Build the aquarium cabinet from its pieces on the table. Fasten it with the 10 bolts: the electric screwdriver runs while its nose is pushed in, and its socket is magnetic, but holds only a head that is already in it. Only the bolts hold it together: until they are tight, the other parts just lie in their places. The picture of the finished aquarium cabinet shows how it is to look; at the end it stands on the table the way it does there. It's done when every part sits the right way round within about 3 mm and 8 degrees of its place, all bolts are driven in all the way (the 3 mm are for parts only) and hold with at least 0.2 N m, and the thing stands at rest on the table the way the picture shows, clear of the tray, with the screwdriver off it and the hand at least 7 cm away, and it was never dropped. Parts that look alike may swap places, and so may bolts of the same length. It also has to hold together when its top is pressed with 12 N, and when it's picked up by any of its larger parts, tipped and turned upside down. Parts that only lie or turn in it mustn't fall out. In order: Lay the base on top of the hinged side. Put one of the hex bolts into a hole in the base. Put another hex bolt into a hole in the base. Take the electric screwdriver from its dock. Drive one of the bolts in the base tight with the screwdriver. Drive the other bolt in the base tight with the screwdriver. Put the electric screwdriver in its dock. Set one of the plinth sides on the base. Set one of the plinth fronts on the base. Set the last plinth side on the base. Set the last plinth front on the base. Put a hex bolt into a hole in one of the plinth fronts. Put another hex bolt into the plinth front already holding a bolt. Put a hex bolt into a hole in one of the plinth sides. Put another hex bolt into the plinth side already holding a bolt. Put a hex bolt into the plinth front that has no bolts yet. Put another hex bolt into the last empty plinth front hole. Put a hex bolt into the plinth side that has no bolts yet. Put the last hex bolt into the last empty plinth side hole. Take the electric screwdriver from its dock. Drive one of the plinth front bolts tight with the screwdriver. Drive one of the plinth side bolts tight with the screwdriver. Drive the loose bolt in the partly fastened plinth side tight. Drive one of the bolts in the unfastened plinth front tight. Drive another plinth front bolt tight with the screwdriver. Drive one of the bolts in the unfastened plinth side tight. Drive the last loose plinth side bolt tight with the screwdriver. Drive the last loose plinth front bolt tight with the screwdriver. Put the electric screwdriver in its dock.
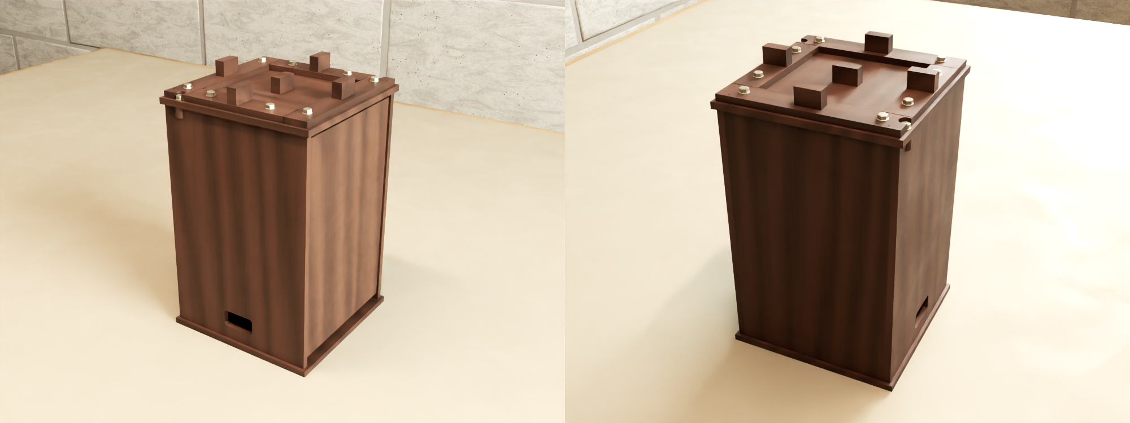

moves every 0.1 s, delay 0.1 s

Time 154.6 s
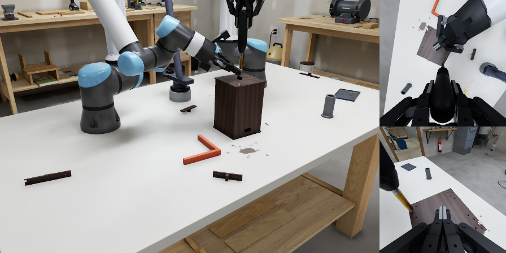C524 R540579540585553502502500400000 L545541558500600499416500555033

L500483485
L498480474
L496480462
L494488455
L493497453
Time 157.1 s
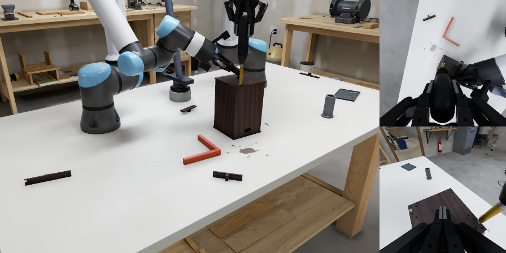C524 R540579540585553502502500400000 L540542520500600499416501555033

hold
hold
hold
hold
L501504501
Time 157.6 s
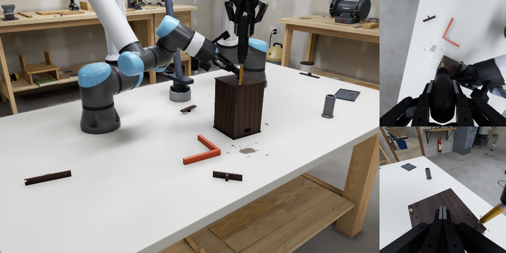C524 R540579540585553502502500400000 L540542520499600498416500555033

L501505501
L500505501
hold
L501505501
hold
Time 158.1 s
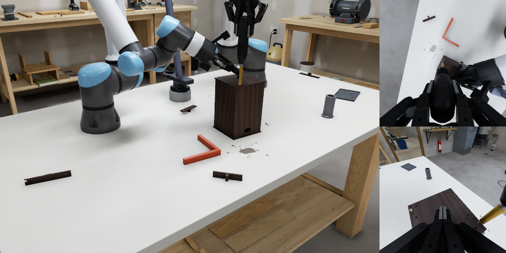C524 R540579540585553502502500400000 L539542520499600498416500555033

hold
hold
hold
hold
hold
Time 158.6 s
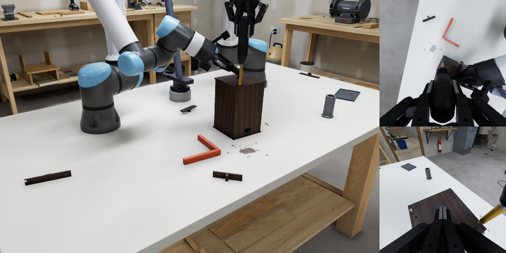C524 R540579540585553502502500400000 L540542520499600498416500555033

hold
L501505502
hold
hold
hold
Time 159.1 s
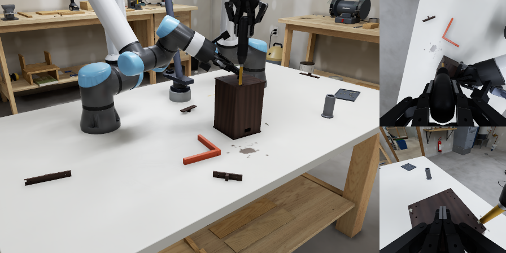C524 R540579540585553502502500400000 L540542520499600498416500555033

hold
hold
hold
hold
hold
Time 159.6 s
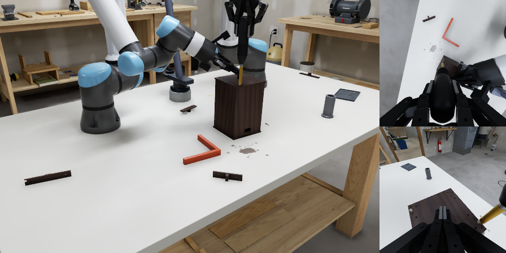C524 R540579540585553502502500400000 L540542520499600498416500555033

L501506500
hold
hold
R500499500500500500500 L500499500500500499500
hold
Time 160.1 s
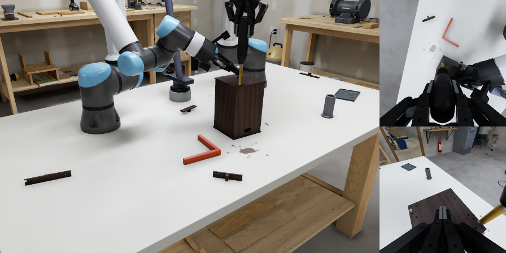C524 R540579540585553502502500400000 L539542520498600498417499555033

hold
hold
hold
hold
R500501500
hold
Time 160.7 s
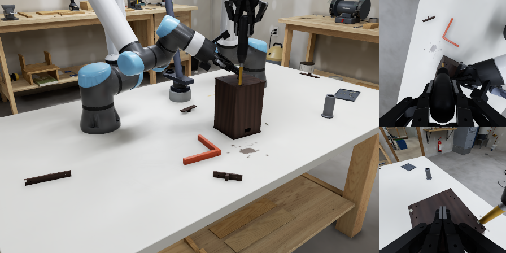C524 R540579540585553502502500400000 L539542520499600498417500555033

hold
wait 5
R500499500
hold
R500500500
R500501500
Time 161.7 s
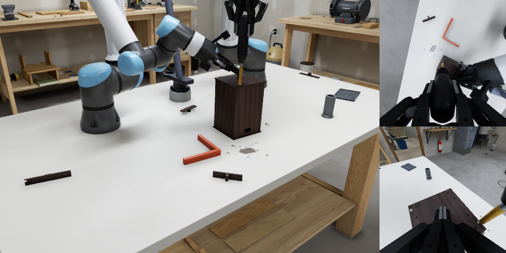C524 R540579540585553502502500400000 L539542520499600498417500555033

hold
hold
L501502501501500499500
R500501500 L501500501
R500502500 L501498500501500499500
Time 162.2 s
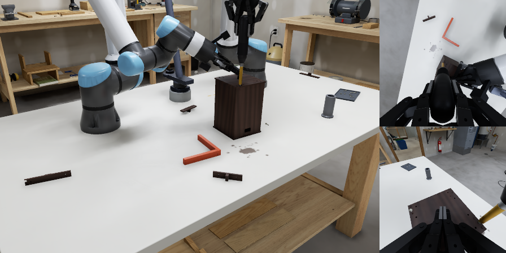C524 R540579540585553502502500400000 L540542520499600499417500555033

L500495500
L500490501501499499500
L500490501
L500495500501500499500
L500499500
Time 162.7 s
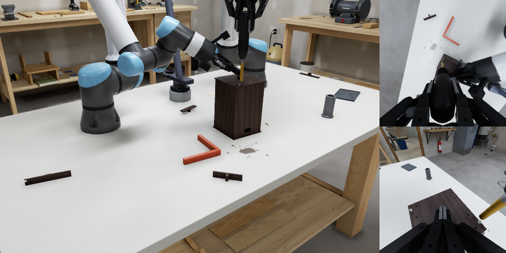C524 R540579540585552502502500400000 L540539521501600500416500554033

L500501500
L501501500
hold
L500499500
hold
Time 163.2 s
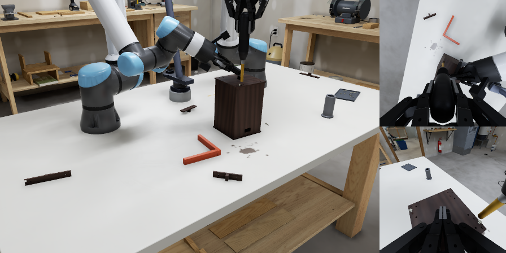C524 R540579540585552502502500400000 L540539521501600501416501555033

hold
hold
hold
hold
hold
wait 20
